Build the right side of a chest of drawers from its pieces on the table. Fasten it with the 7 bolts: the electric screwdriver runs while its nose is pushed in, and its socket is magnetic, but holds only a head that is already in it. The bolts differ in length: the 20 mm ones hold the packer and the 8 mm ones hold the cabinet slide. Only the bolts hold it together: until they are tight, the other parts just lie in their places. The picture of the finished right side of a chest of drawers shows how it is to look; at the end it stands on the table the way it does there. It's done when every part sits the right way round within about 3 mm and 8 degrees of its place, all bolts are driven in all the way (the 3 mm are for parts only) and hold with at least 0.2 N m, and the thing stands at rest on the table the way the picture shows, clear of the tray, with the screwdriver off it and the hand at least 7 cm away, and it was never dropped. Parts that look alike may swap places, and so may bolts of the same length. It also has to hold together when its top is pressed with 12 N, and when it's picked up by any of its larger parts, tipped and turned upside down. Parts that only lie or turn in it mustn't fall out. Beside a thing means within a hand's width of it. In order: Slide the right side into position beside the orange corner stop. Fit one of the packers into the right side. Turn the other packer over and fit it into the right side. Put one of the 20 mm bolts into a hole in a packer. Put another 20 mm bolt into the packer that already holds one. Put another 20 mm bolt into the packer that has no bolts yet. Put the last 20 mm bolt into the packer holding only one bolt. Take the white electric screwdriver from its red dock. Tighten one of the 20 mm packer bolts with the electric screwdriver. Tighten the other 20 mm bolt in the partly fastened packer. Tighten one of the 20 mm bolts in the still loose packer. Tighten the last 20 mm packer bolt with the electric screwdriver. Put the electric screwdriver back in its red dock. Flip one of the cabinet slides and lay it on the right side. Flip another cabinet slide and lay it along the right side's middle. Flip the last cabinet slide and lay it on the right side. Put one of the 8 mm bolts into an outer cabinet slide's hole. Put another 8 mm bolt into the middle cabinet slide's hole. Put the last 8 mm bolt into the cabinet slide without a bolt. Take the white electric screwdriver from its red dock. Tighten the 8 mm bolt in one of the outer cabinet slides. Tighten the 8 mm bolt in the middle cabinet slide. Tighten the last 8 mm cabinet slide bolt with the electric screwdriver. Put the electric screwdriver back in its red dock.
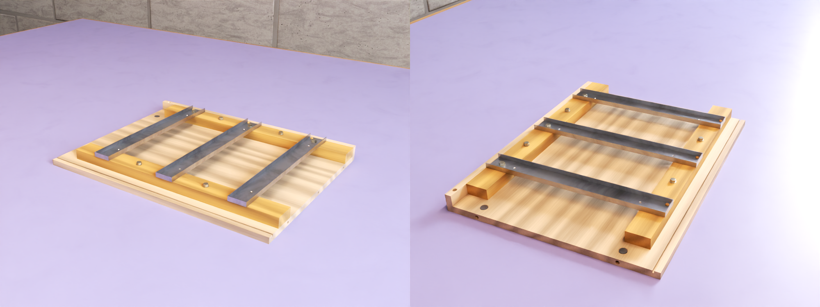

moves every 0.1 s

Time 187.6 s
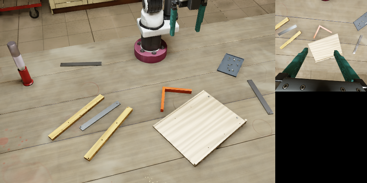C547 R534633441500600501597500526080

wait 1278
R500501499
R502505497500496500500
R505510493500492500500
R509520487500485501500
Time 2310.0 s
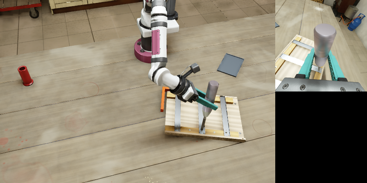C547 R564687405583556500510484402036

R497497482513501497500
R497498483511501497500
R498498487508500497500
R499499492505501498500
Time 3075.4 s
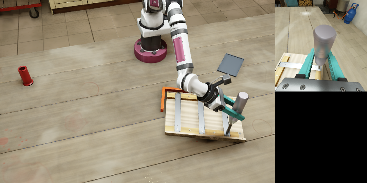C547 R587688395583556493491500400036

hold
hold
hold
hold
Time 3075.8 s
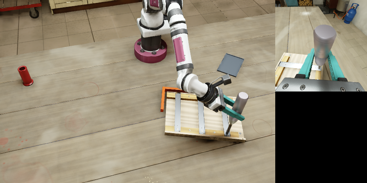C547 R587688395583555493491500400036

hold
hold
hold
hold
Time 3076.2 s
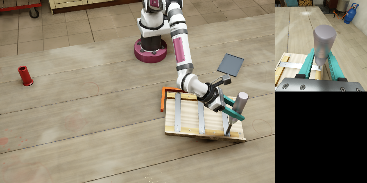C547 R587688395583556493491500400036

hold
hold
hold
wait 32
R500503500
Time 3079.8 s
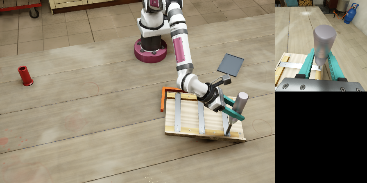C547 R587688395583556493491500400036

hold
hold
hold
hold
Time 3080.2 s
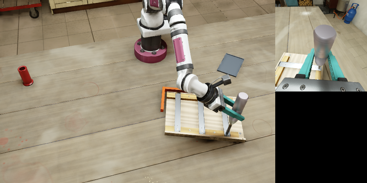C547 R587688395583555493491500400036

hold
hold
hold
hold
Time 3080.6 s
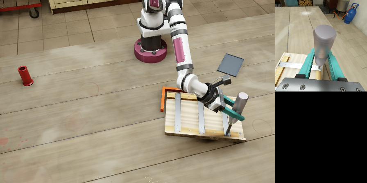C547 R587688395583556493491500400036

hold
hold
hold
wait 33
R500503500
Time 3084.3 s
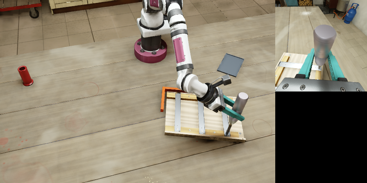C547 R587688395583556493491500400036

hold
hold
hold
hold
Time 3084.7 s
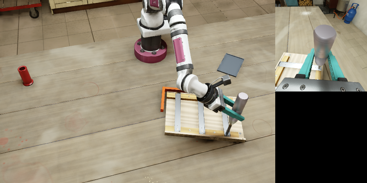C547 R587688395583555493491500400036

hold
hold
hold
hold
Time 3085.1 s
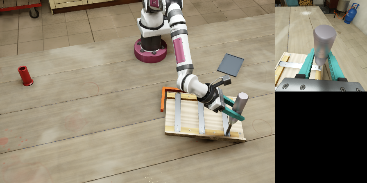C547 R587688395583556493492500400036

hold
hold
hold
hold
